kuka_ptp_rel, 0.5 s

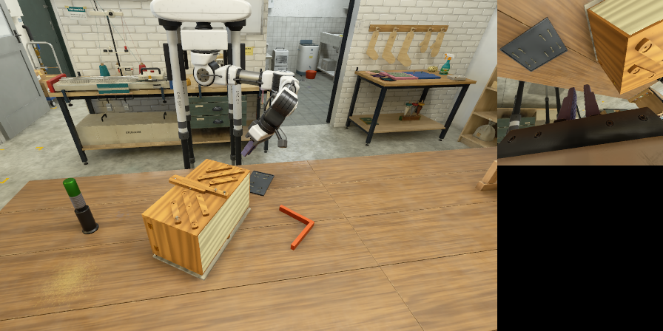R joints -68 88 86 90 -120 -96 -70, 702 119 942, -23 -47 -85, 74 -65 17, 15. Torso joints 636. Base. Camera 1471 -6 1380, -83 14 -54, 16 99 2

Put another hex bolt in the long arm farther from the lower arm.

PTP_REL {A1 -0.32, A2 -7.50, A3 9.06, A4 -11.08, A5 -4.40, A6 -5.89, A7 2.97}
SET_torso({t1 -10.1})
